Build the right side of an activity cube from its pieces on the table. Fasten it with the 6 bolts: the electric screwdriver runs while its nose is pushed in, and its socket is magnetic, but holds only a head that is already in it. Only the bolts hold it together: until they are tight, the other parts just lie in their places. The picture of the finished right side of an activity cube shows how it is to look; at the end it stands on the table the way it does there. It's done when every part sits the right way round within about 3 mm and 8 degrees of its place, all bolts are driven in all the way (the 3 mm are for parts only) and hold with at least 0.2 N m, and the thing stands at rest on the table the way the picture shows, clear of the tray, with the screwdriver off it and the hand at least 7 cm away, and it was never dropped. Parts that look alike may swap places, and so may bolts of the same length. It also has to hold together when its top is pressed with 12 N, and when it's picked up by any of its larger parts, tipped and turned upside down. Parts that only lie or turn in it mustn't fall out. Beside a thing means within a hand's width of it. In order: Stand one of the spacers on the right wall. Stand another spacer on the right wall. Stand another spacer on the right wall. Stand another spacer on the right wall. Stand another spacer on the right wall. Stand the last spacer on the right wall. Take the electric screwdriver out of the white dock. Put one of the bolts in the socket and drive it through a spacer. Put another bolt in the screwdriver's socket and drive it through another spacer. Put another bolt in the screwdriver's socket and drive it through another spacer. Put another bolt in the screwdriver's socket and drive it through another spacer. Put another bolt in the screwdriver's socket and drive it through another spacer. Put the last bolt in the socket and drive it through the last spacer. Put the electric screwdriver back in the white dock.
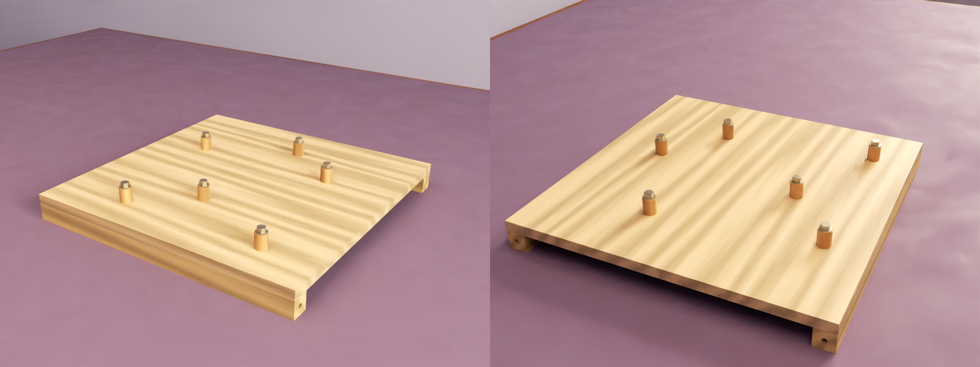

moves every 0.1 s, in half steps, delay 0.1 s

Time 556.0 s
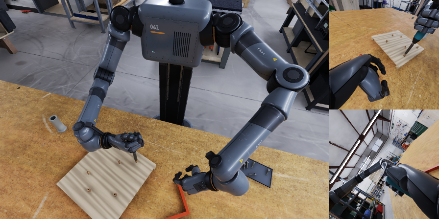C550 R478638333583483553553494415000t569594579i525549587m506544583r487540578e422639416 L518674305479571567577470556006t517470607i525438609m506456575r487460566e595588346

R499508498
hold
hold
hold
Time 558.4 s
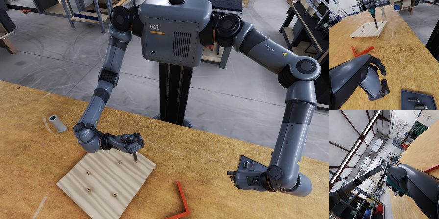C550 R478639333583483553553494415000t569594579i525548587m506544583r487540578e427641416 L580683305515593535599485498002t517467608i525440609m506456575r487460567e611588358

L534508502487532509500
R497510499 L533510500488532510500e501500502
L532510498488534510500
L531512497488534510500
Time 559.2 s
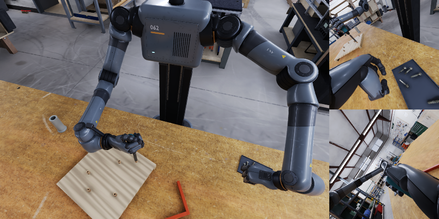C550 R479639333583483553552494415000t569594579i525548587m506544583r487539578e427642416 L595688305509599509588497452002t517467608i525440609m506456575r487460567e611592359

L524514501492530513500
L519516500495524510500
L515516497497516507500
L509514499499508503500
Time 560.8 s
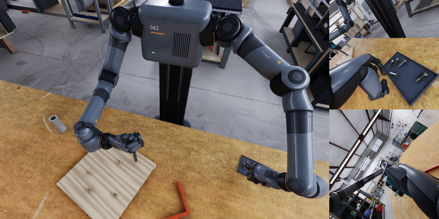C550 R478637332583482553553494415000t569594579i525547587m506543583r487539577e427642416 L601693305500600503575502434002t517467608i525440609m506456575r487460567e608597357

R499474503
R501478502r500500495
R500486500m500500494
hold
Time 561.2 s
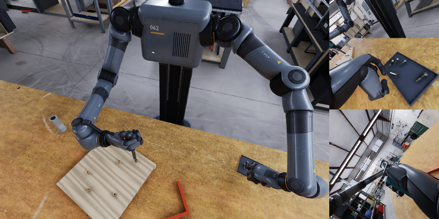C550 R478633333583482553552494415000t569594579i525547587m506543582r487539577e426642417 L601693305500600503575502434002t517467608i525440609m506456575r487460567e608597357

Rr500500495
hold
hold
Rm500500494
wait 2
L500500500
Rr500500495
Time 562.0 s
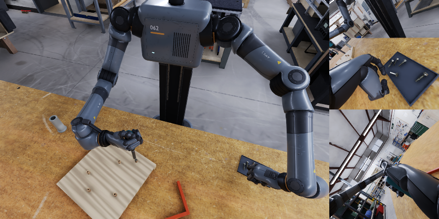C550 R478632333583482553552494415000t569594579i525547587m506543582r487538577e426642417 L601693305500600503575502434002t517467608i525440609m506456575r487460567e608597357

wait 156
L502502506
L501506513500498500500
L501510521500496500500
L505510523499494498500
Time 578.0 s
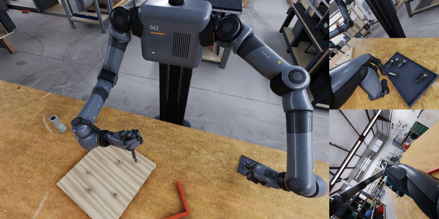C550 R478632332583482553552494415000t569594579i525547587m506543582r487538577e426642417 L601694306500600503576502435002t517467608i525440609m506456575r487460567e610597359

L508512519497494499500
L505516516498494501500
L504516509
L502516506
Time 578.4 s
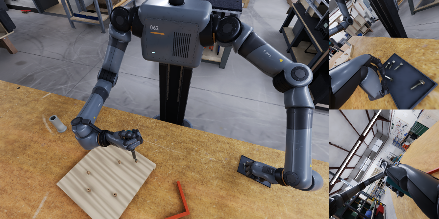C550 R478632333583482553553494415000t569594579i525547587m506543582r487538577e426642417 L602697310500600502578501438002t517467608i525440609m506456575r487460567e613597362

L499514503e490504492
L498510501
L500508500
L501508502
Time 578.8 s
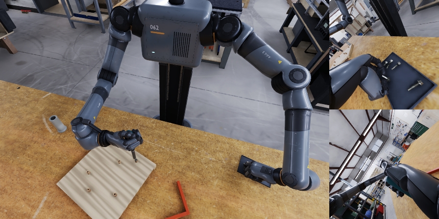C550 R478632332583482553552494415000t569594579i525547587m506543582r487538577e426641417 L602700311500600502578501438002t517467608i525440609m506456575r487460567e611598360

hold
L501500502
Lt500497500i500503500
Lt500495500i500505500
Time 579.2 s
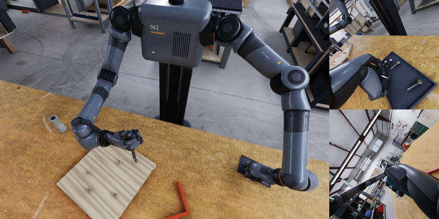C550 R478632333583482553552494415000t569594579i525547587m506543582r487538577e426641417 L602700311500600502578501438002t517467608i525440609m506456575r487460567e611598361

Lt500495500i500505500
Lt500496500i500505500
Lt500497500i500505500
Lt500500499i500502499
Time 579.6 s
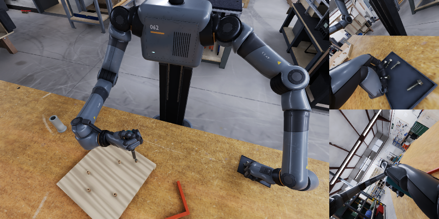C550 R478632333583482553552494415000t569594579i525547587m506543582r487538577e426641417 L602700311500600502578501438000t517462608i525446609m506456575r487460567e611598361

Lt501498497i500503497m500500498r500500498
Lm500500497r500500497
Lt501496498i500504498
R503490498 L500492500t501496500m500500498r500500498
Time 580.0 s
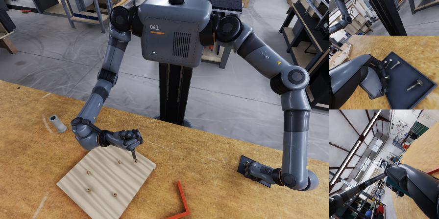C550 R478632332583482553552494415000t569594579i525547587m506543582r487538577e426641417 L602701311500600502578501438000t517462606i524447608m506456572r487460564e611598361

R508474495 L500480500502498499500m500500498
R515456490498502501500 L497472499502504496500t501496499r500499499
R518444488498506501500 L493476500505514492500i500505497m500500498r500499498
R521432481500514500500 L492482498506524487500
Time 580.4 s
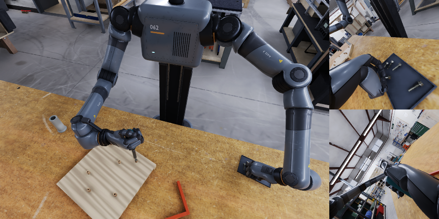C550 R480626331584482552552494415000t569594579i525547587m506543582r487538577e426641416 L602696311502600503577500436000t517461607i524447609m506456570r487459563e612595360

R523424473500524500500 L492484498506530484500
R527422468497530499500 L491486497505530482500
R528424470497534499500e496502512 L490488499504530483500
R528426470499538498500 L487488499502532482500
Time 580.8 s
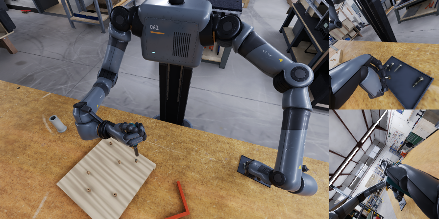C550 R486610324591482536536493407000t569594579i525547587m506543582r487538577e426641417 L601693310515599505561495421000t517461607i524447609m506456569r487459561e609594357

R527430468499538498500 L487490499502532482500
R525434472499532498500r500500495 L485490495500532481500
R519440478500526500500 L485492495500532481500
R514450484500520500500m500500494 L486494497500530481500
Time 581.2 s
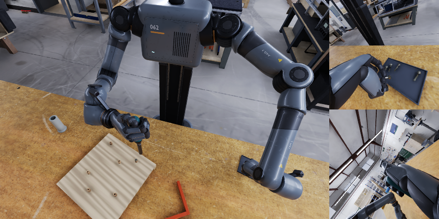C550 R492595316597481514512493401000t569594579i525547587m506543582r487538576e424640417 L599691309529596500539488409000t517461607i524447609m506456569r487459561e607593355

R510460489499514498500 L485494495497530481500
R507474493500508500500 L483492496495532482500e491490489
Rr500500495 L482492498495532482500
L482492498494530483500
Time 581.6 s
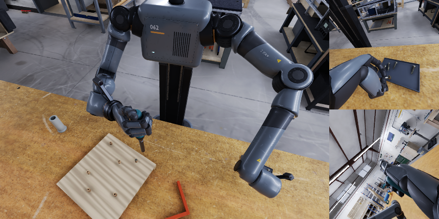C550 R494588314598481505504493400000t569594579i525547587m506543582r487538576e423639415 L596689308541591490514483403000t517461607i524447609m506456569r487459561e605591353

L481494496494530483500
L482494495492530484500
L482494495492532484500
L480492494490532485500
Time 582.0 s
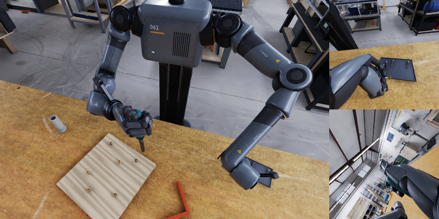C550 R494588314598480505504493400000t569594579i525547586m506543582r487538576e423639415 L592688306548584475489477403000t517461607i524447609m506456569r487459561e604591352

L475492495489532486500
L475492495489530486500
L475490495487530484500
L474490493486532485500
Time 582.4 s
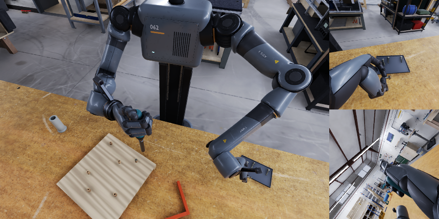C550 R494588314598480505504493400000t569594579i525547586m506543582r487538576e423639415 L588686304549576457464472411000t517461607i524447609m506456569r487459561e602591351

L473492491485532488500
L473492491486530490500
L471492492486532490500t501497499i500504497e491498494
L470492493483532489500
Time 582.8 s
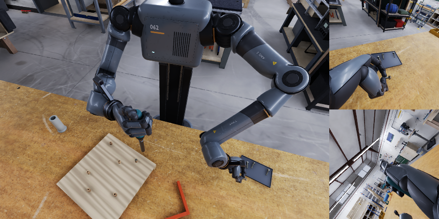C550 R494588314598480505504493400000t569594579i525547586m506543582r487538576e423639415 L582684301543566438442468425000t517461607i524448609m506456569r487459561e601591350

L467492493483532492500
L464492492483532492500m500500501r500500501
L466494491481530493500
L463494491482530495500
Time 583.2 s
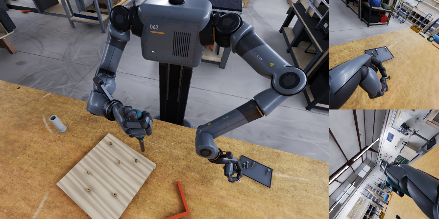C550 R494588314598480505504493400000t569594579i525547586m506543582r487538576e423639415 L574682298530555422424464446000t517461607i524448609m506456570r487459562e599592349

L462492489482532498500
L462490489482532498500
L461490492482532498500
L458492494480532499500
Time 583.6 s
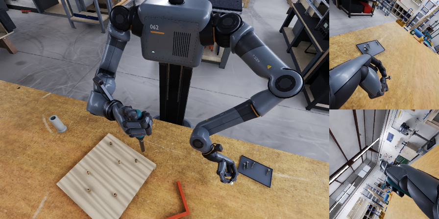C550 R494588314598480505504493400000t569594579i525547586m506543582r487538576e423639415 L565679295511543410413461470000t517461607i524448609m506456570r487459562e598593349

L455492496481532500500
L453494497482532502500
L452492495482532502500
L449492495481532503500
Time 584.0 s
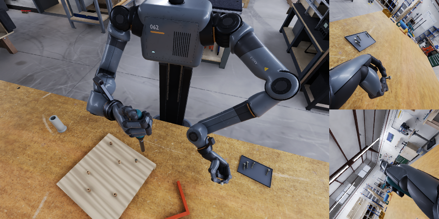C550 R494588314598480505504493400000t569594579i525547586m506543582r487538576e423639415 L554677293489530405409458498000t517461607i524448609m506456570r487459562e596595348

L444492498482532505500
L441494500483532506500
L433492500483532506500e475506487
L428492503483530506500
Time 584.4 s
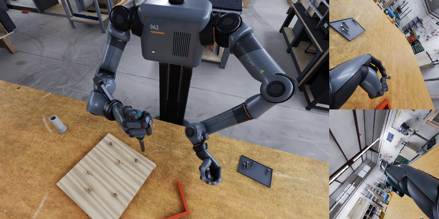C550 R494588314598481505504493400000t569594579i525547586m506543582r487538576e423639415 L540675293466516407414456525000t517461607i524448609m506456570r487459562e592597346

L420492509484532508500t501498499
L416492514485532510500
L411490517485530510500
L407492522488528510500
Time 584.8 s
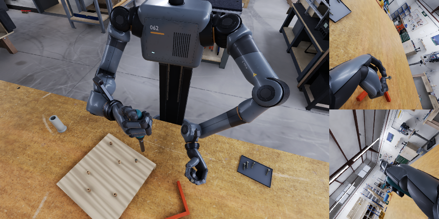C550 R494588314598480505504493400000t569594579i525547586m506543582r487538576e423639415 L521673295444502417425456549000t517461607i524448609m506456570r487459562e584600344

L406498528489526509500
L407504529491522508500e443524496
L408504531493516507500
L412502533496512505500
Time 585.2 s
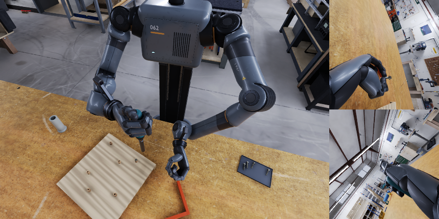C550 R494588314598480505504493400000t569594579i525547586m506543582r487538576e423639415 L500672301431492428438456565000t517461607i524448609m506456570r487459562e572606344

L417502537
L428498532
L442498528
L463498517
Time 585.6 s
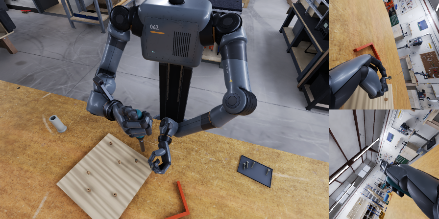C550 R494588314598480505504493400000t569594579i525547586m506543582r487538576e423639415 L482672308428490431441455568000t517461607i524448609m506456570r487459562e562612345

R501498502 L485500507
hold
L501500502
hold
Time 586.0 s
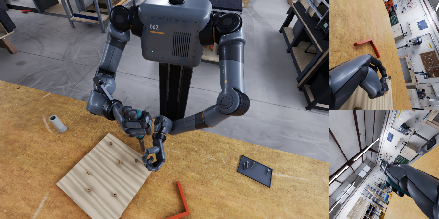C550 R494588314598480505504493400000t569594579i525547586m506543582r487538576e423639415 L479673309428490431441455567000t517461607i524448609m506456570r487459562e561612346

hold
hold
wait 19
Lt501498500
hold
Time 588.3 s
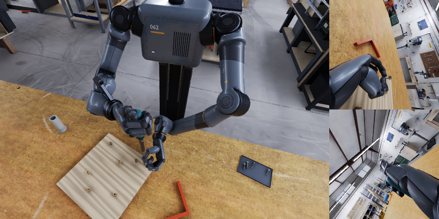C550 R494588314598480505504493400000t569594579i525547586m506543582r487538576e423639415 L479673310428490431441455568000t517461607i524448609m506456570r487459562e561612346

hold
Li500505497
hold
hold
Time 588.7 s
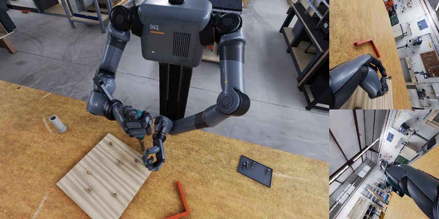C550 R494588314598480505504493400000t569594579i525547586m506543582r487538576e423639415 L479673310428490431441455568000t517461607i524448609m506456570r487459562e561612346

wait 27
R500508500
R500522500498498501500
R500536500498494501500 L500498500502500499500
R501546502499490503500
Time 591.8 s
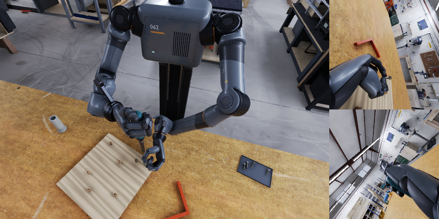C550 R494592314598480506505492400000t569594579i525547586m506543582r487538576e425640416 L479673310428490431441455567000t517461607i524448609m506456570r487459562e561612346

R501552502499488503500 L502500499502500499500
R501554502498488501500 L502500499
R501554502498490501500 L500498500502500499500
R501550502
